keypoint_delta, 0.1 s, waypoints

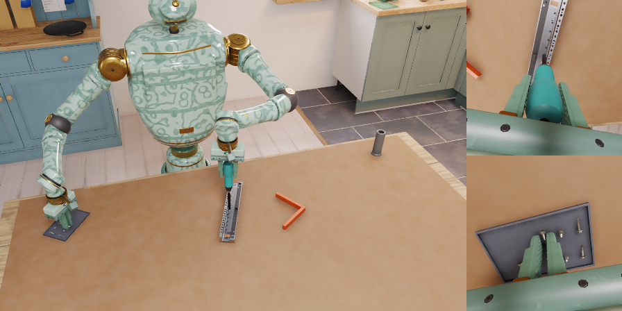R -620 1093 1068, 0 100 0, -36 -1 -93, 9. L -30 918 1131, 0 100 0, -100 0 9, 37. Base. Camera 1108, -1 60 80, 100 1 0

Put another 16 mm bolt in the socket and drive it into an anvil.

R498500499504501505501501496 L501505499510501501490501503 B500500500
